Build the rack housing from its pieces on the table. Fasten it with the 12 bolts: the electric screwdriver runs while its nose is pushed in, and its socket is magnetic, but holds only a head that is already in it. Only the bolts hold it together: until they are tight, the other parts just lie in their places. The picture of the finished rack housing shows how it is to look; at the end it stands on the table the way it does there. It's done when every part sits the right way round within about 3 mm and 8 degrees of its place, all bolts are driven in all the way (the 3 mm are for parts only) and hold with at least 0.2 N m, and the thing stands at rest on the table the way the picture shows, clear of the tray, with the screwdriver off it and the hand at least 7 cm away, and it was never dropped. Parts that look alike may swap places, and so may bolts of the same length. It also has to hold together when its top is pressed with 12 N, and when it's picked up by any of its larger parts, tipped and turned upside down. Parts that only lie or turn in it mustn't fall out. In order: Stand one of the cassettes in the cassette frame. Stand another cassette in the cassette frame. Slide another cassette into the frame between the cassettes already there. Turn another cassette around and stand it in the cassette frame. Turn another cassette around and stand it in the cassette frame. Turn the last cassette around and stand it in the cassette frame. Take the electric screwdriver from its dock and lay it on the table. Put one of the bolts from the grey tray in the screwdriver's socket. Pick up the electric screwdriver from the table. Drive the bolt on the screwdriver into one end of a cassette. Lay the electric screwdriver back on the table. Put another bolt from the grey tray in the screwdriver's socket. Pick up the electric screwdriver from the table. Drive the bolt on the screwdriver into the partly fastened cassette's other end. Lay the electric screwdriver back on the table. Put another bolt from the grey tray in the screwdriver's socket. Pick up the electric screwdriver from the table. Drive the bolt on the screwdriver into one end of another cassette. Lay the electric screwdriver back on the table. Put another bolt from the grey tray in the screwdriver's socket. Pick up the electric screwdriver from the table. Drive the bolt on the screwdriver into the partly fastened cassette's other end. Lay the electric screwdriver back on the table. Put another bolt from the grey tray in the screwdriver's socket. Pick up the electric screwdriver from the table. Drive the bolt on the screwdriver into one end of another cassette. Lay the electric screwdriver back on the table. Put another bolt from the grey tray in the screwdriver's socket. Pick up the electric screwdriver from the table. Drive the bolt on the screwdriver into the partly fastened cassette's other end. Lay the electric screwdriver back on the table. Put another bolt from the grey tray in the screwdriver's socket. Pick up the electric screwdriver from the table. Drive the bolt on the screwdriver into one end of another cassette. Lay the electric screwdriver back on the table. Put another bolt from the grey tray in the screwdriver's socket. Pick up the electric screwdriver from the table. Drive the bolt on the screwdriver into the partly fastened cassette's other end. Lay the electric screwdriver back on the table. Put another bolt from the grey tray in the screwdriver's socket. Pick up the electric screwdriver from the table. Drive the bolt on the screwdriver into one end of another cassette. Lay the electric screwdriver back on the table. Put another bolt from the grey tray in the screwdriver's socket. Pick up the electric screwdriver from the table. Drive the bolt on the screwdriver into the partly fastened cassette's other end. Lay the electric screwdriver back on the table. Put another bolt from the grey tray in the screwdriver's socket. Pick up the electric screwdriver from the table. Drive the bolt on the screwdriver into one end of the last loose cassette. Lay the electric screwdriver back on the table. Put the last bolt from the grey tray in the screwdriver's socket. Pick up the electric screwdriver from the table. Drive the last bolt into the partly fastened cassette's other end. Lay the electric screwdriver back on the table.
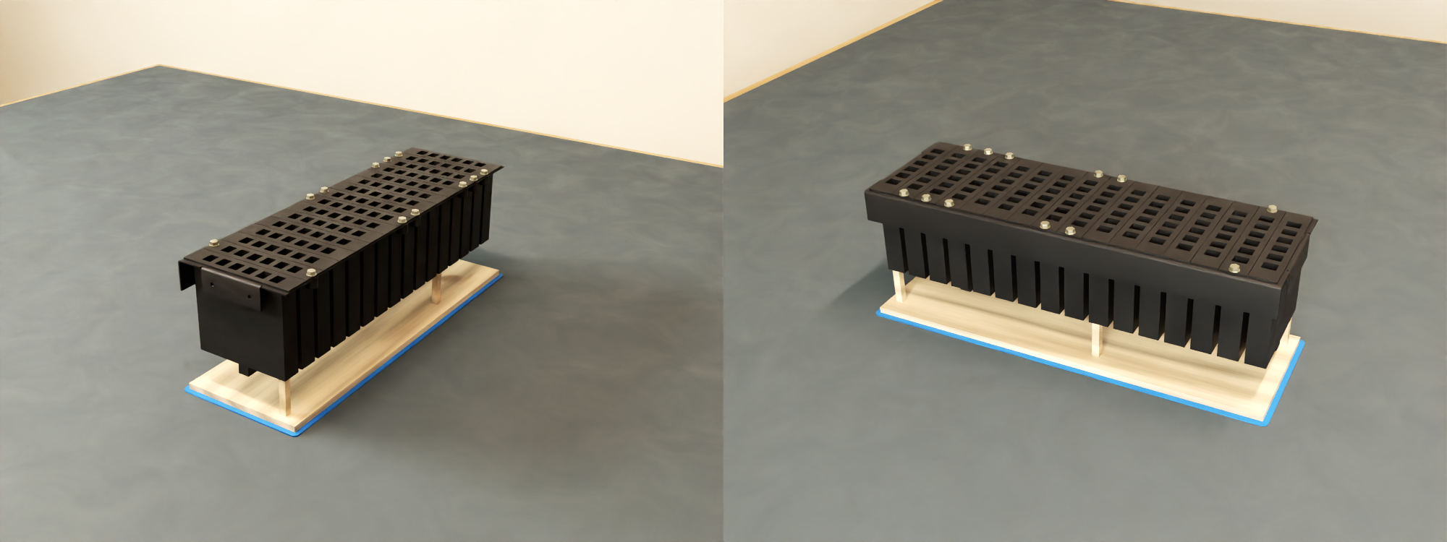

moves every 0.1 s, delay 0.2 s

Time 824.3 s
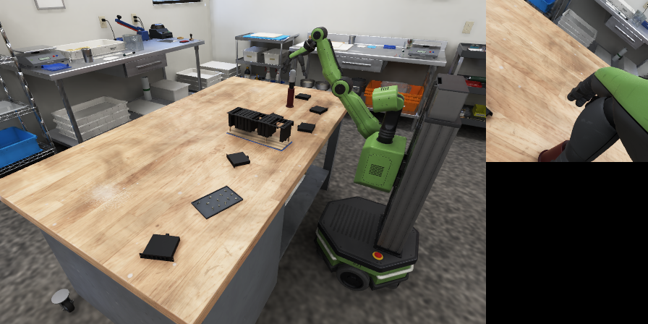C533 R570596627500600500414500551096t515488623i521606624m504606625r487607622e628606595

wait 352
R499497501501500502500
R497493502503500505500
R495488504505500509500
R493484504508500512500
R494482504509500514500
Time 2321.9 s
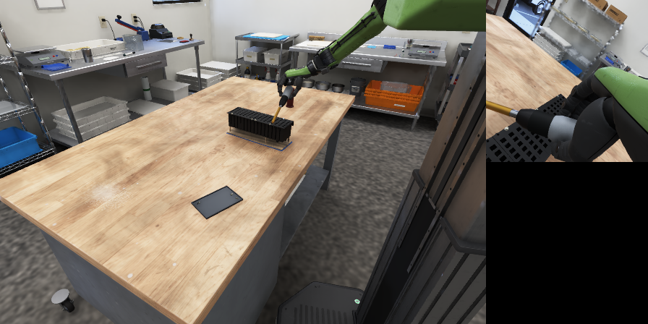C533 R545596534470595504408470525027t515523624i524566625m507564625r490544556e613509485

R497498498i498489497 B500500509
R490496494500499500500 B500500521
R480494488501497501500 B500500535
R475493484502496501500 B500500547
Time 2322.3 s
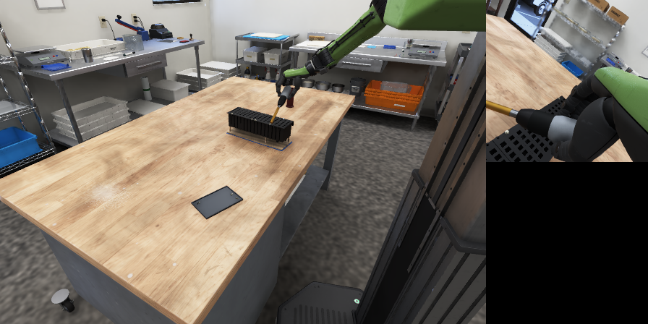C533 R542595533470595503408470523027t515523624i524566625m507564625r490544556e612508486

R475492482502496501500t504522494 B500500557
R479491482501496501500 B500500566
R484492484501497501500 B500500571
R488494487501498501500t503523494 B500500575
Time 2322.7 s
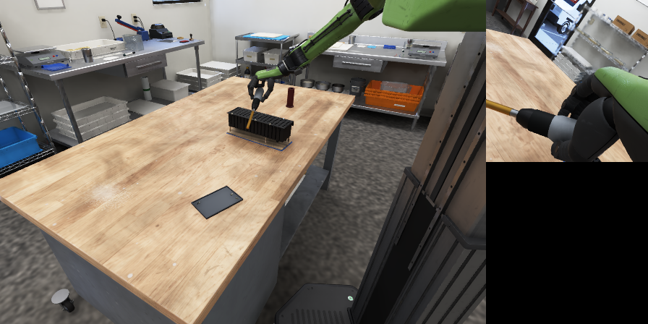C533 R509593516468595499405468503027t516523624i524566625m507564625r490544555e596507488

R493496490500498501500 B500500576
R496497493t503522494 B500500574
R500499498t502521494 B500500570
R503501504499501500500 B500500564
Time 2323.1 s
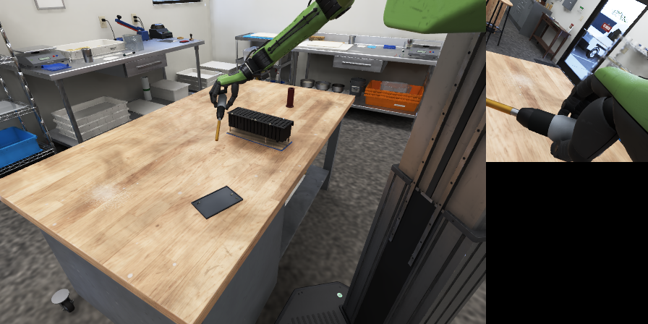C533 R475590488468594492408467479027t516524624i524567626m507564625r490543555e569506487

R505502510 B500500555
R507503515499502499500 B500500544
R508505520500503498500 B500500532
R510506524500504498500 B500500519
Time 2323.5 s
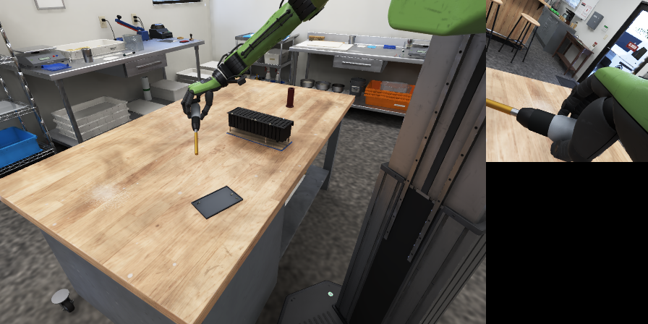C533 R456591467470594486413467463027t516524624i524567626m507564625r490543555e547507480

R512507527499504498500
R512506527499503499500
R510504521499503499500
R506502511
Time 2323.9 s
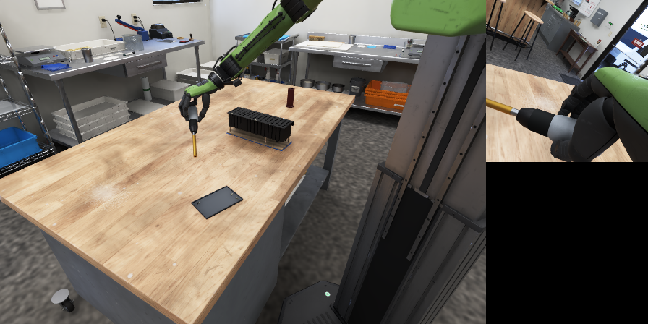C533 R456594471473595485412469464027t516524624i524567626m507564625r490543555e541507477

R502501504
R500499501
hold
hold
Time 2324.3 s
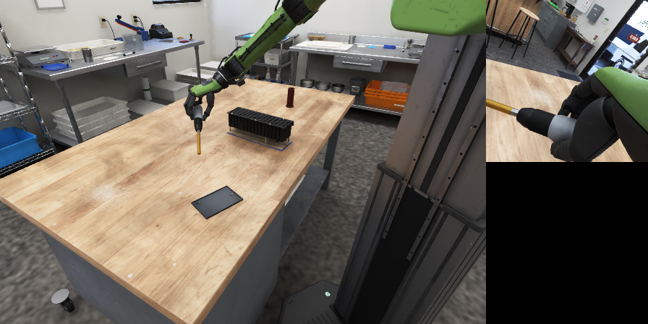C533 R458595476473595485411470467027t516524624i524567626m507564625r490543555e542509476

hold
R500499499
R500499499
hold
hold
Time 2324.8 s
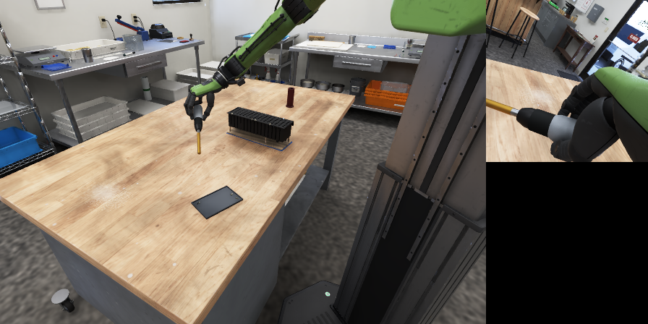C533 R458595476473595485411470466027t516524624i524567626m507564625r490543555e542508476

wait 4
R501501500
R501507500e500508500
R500515500e499517500
R499522500e499524500
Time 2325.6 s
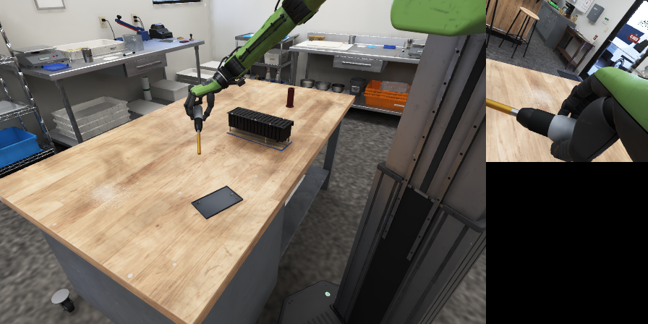C533 R458596476473595485411470467027t516524624i524567626m507564625r490543555e542509476

R499526500e499528500
R499528500e499529500
R499526500e498528501
R499522500e497523502
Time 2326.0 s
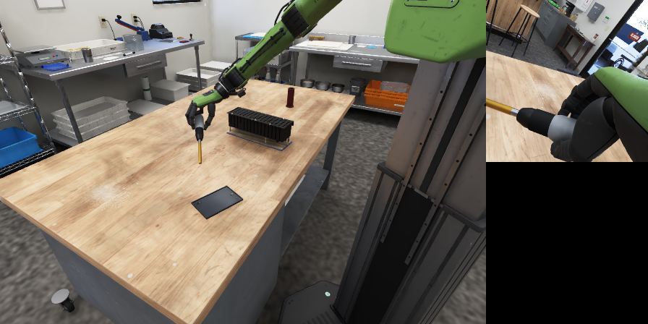C533 R458606476473595486411469467027t516524624i524567626m507564625r490543555e542518476

R499515500e497516503
R499507500
hold
hold
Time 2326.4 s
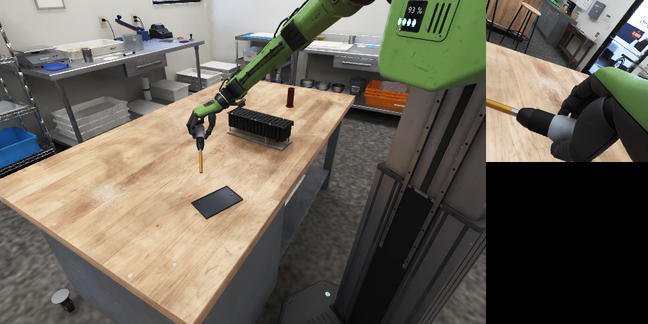C533 R458615476473595485411470466027t516524624i524567626m507564625r490543555e542527476

hold
hold
hold
hold
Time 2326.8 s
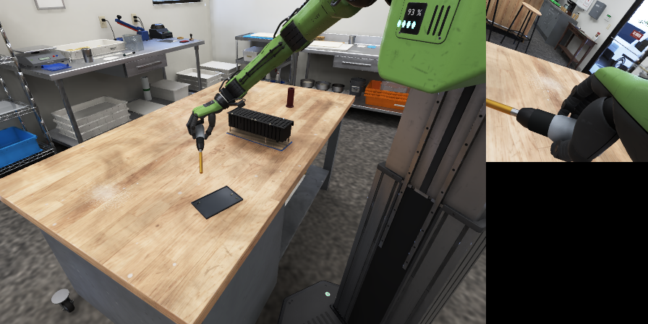C533 R458615476473595485411470466027t516524624i524567626m507564625r490543555e542528476

hold
R501501500498503499500
R501505500496507498500
R501511500494512497500
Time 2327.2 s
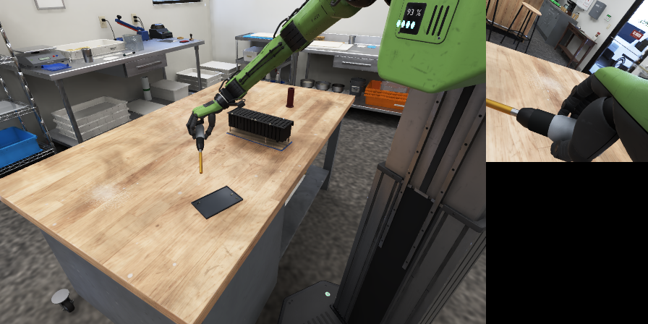C533 R458615476473595485411470467027t516524624i524567626m507564625r490543555e542528476

R501516499491516497500
R501518497490518496500
R502518495490518496500m500495499
R502519494490518496500
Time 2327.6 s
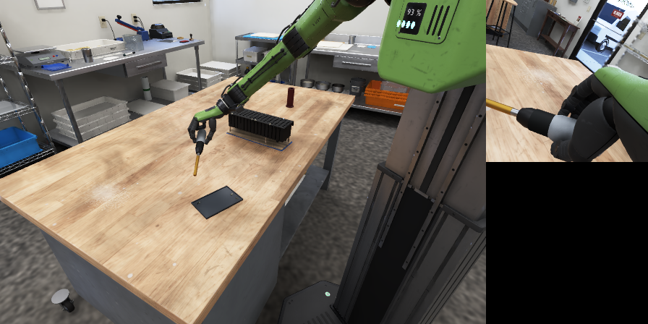C533 R459621476474594479404472492027t516524624i524567626m507564625r490543555e544534473

R502519494490518496500
R502518493489518496500
R503518493489518496500
R502517493490517496500t503522494
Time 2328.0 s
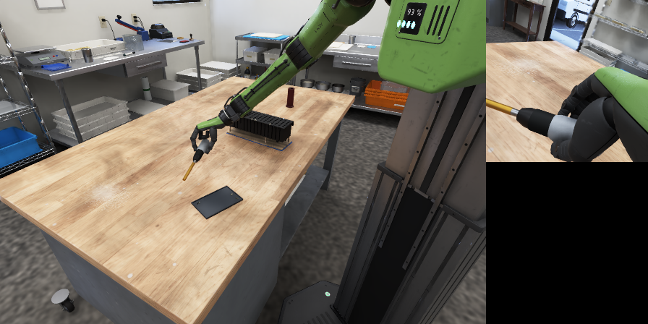C533 R459629473473592473404478519027t516524624i524567626m507564626r490544555e546540470

R502514493491514497500
R501512495493510498500
R501511497496508499500
R500511498498505500500
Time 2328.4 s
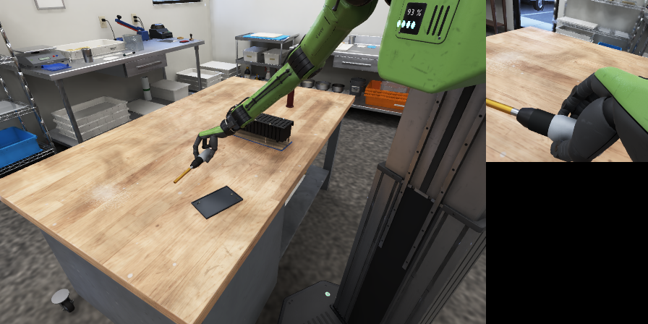C533 R460636470470589466411487543027t516524624i524567626m507564626r490544555e548546465

R501512499
R501512499501501501500
R501512500501500501500
R500510499501500502500
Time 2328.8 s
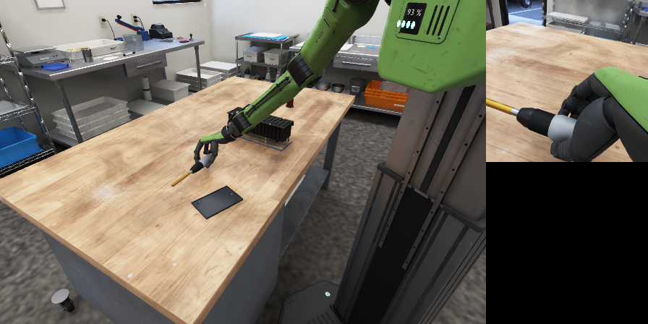C533 R461641470468588466414488549027t516524624i524567626m507564626r490544555e547551461

R500509499
R500506499
R501504500
R500502500t502522494m499494498
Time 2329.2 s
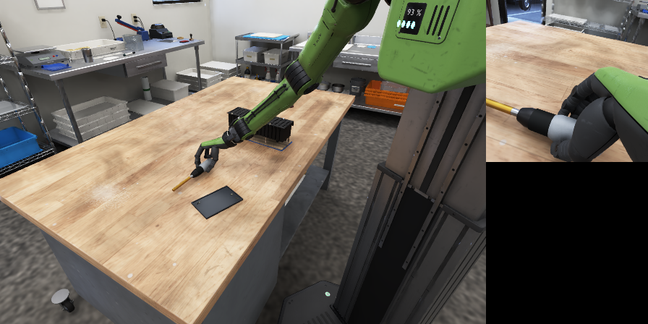C533 R460646469467588467414486549027t516524624i524567626m507564626r490544555e545555456

hold
R500499500
Rt502521494m500495498
hold
hold
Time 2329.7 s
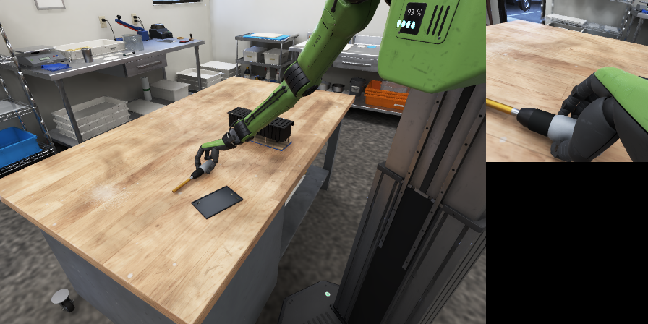C533 R460647469466588467414486549027t516524624i524567626m506564626r490543555e544556454

Rt502522494
R500500500t502518495i498490497m500496498
Rt501507498i499496499m500498499
R499499499t500499500i500501500m500501500
Rt500498500i500502500m500502500
Rt500498500i500503500m500503500
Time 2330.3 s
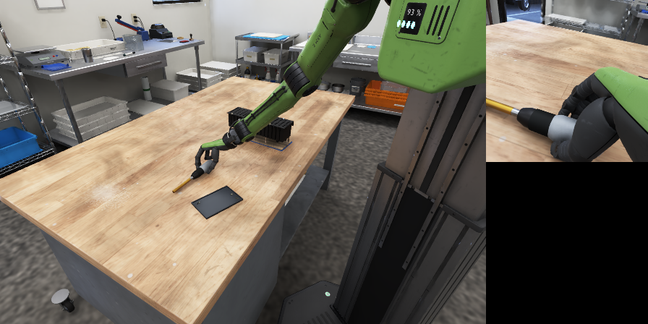C533 R460647469466588467414485549028t516523624i524567626m506565626r490543555e544556454

Rt501497500i500504500m500504500
Rt500497500m500507500r500498504
Rt500499500m500505500r500499505
R500500500500500500500t499499500i500502500m500504500r500499505
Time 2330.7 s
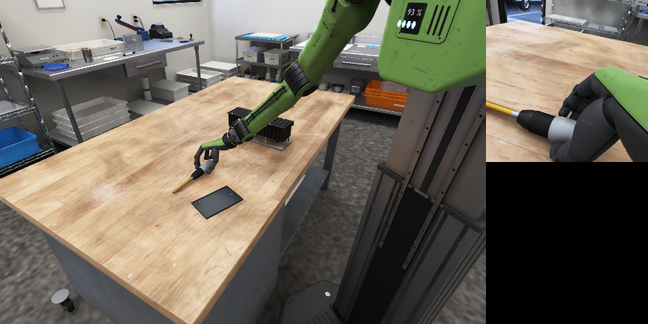C533 R460646469466588467414485549036t516519625i524571626m506569626r490543556e544556454

Ri500503500m500503500r500499506
R500499500r500500502
R500498500t500497500i500505500m500504500r500500503
R500497500t500498500i500502500m500502500r500500503
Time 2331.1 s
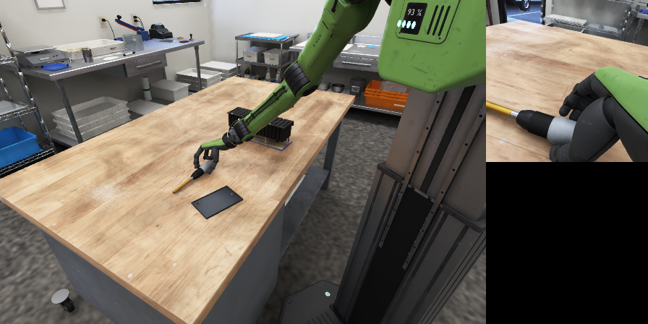C533 R460646469466588467414485549041t515518625i524574626m506575626r490541562e544556455

R500494500499500500500t500496500i500504500m500505500r500498504
R500490500499499499500r500499502
R501486500
R501482500499499498500
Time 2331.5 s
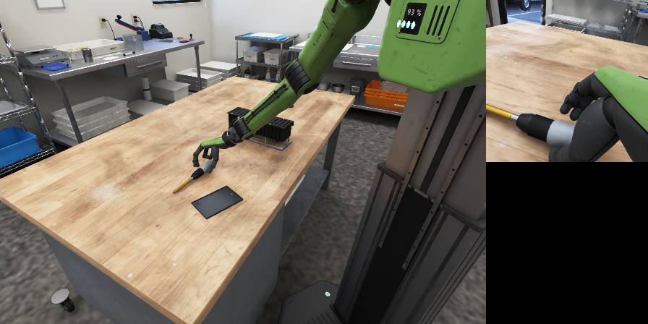C533 R460644469467588466414486549049t515515625i524578626m506579626r490540566e545555456

R500478500499499497500
R500477499499499497500
R500484499
R500494499499500499500
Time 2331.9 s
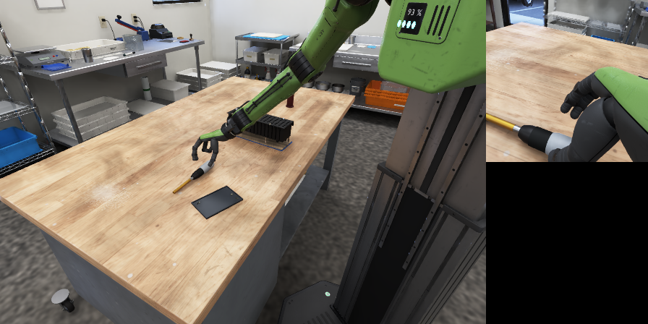C533 R460636469470589465413490548052t515514625i524580626m506581626r490540566e548549463

hold
hold
hold
hold
hold
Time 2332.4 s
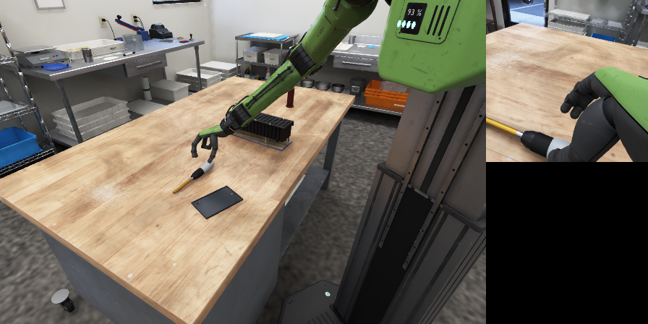C533 R460634469471589464413491548052t515514625i524580626m506581626r490540566e549544467

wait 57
Rt500499500i500502500m500499499
Rt500494501i498507501m499490495
Rt500485501i495516501m499474482
Rt500479499i494518499m500467464
Rt500481498i494517497m501475460
Ri496510497m501490470
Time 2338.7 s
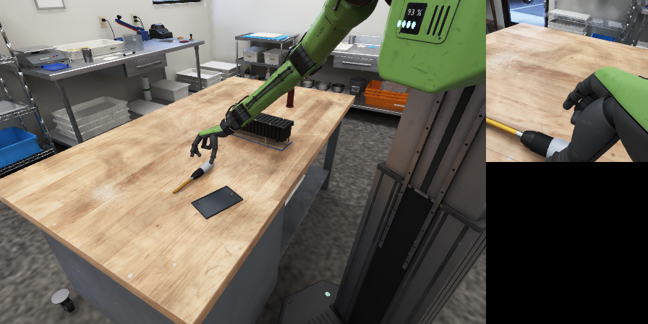C533 R460634469471589464413491548059t515503626i521593627m505561613r490540566e549545467

Rm501499487
Rm500500494
hold
hold
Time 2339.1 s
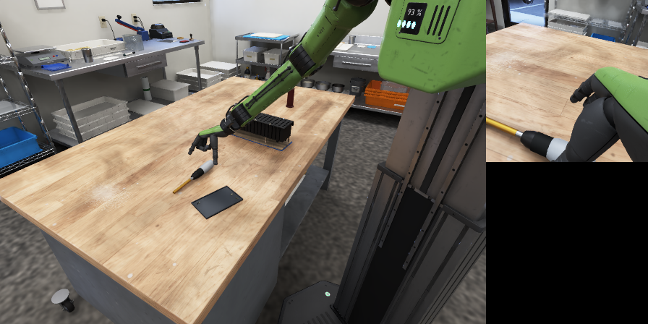C533 R460634469471589464413491548072t515488623i516605624m506544576r490540566e549545467

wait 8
R499499497501500500500t500511501i499488501
R495497491503500499500t500516501i499483499
R490494483505499499500t500514499i500485496
R486489474506499499500t500510493i501486485
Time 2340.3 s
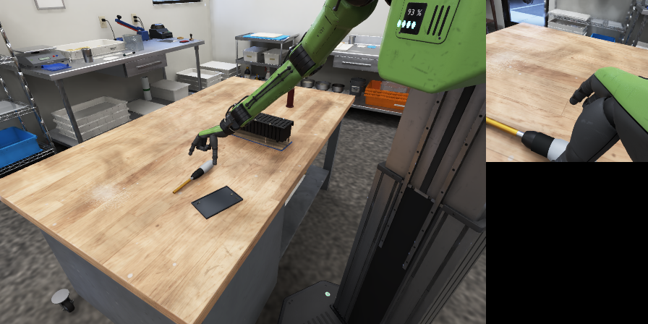C533 R460633468471589465413491548061t515494624i515598625m506544575r490540566e549544467

R486485468508499498500t500511486i501488485
R487482466509499498500t501510485i501490489
R490481466508499498500t501511489i501490496
R495479466508499498500t501512495i501490499
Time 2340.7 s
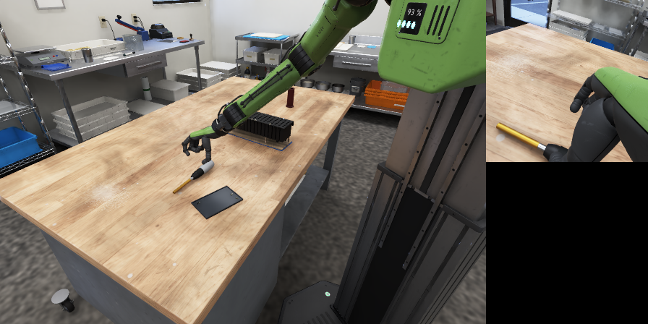C533 R454629457474593474412488546034t515512614i516577610m506544575r490540566e548544467

R499477467508499498500i502488500
R501475469508499498500t501510499i500495500
R503473471508499498500i501495500
R506472472508499497500t501505500i500497500
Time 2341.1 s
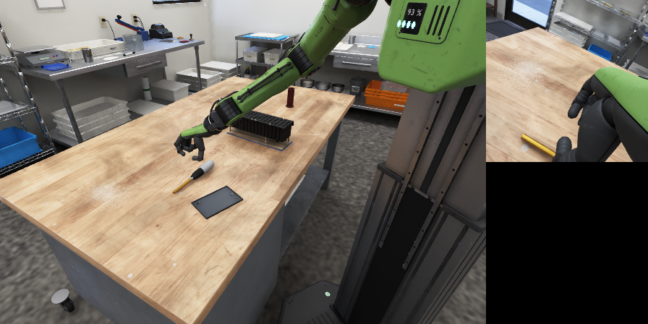C533 R452619443477596485411486543015t516524607i518565608m506544574r490540566e547545466

R510470473508498497500t500499500i500498499
R514469477508498497500t500498499i501495498m500500498r500500498
R516470481507499497500t500501498i501493497m500500497r500500497
R516474485506500498500i501494498m500500497r500500497
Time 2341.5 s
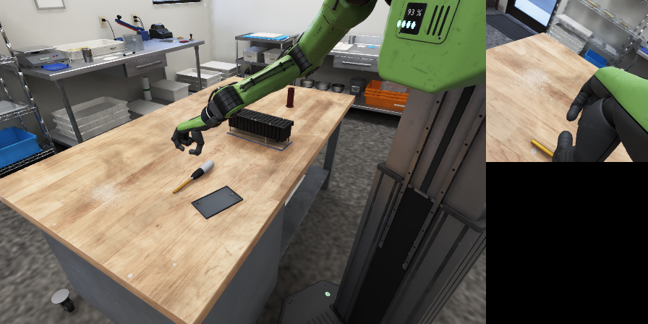C533 R455606432481598497409484539009t517529607i518562608m506544574r490540566e546545466

R514479488505500498500t500503499m500500497r500500497
R510485491504499498500t500503499i500499500m500500497r500500497
R506491494t500499502i499505503m500500503r500500502
R503496497501500499500t500501502m500500502r500500505
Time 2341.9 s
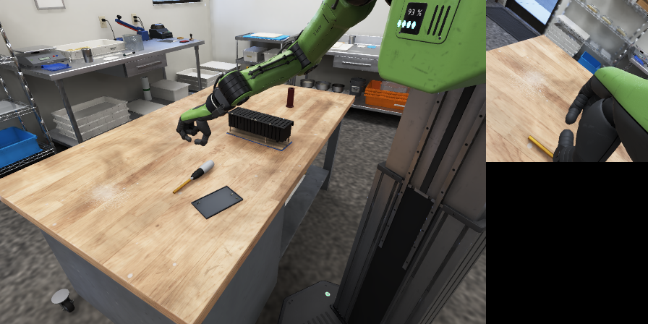C533 R461595426485599505409484537003t517532605i519556605m506543570r490540562e545543467

Rt500501501i499504502m500500502
R500500499500500500500t500502500m500500502
hold
R500501500
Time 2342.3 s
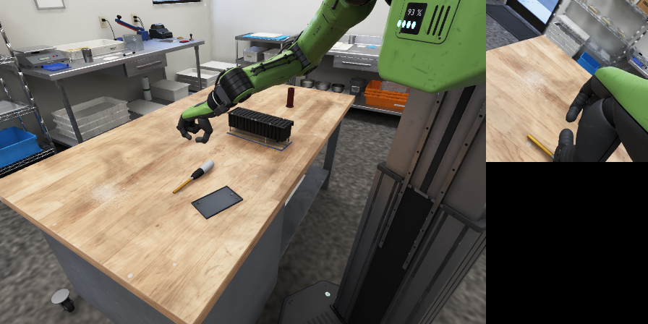C533 R463594425485599507408484537004t517533606i518560608m506543573r490540566e545544467

R500504500
R501510500e500511501
R500518500e499519501
R500525500e499526501
R500528500e499530500
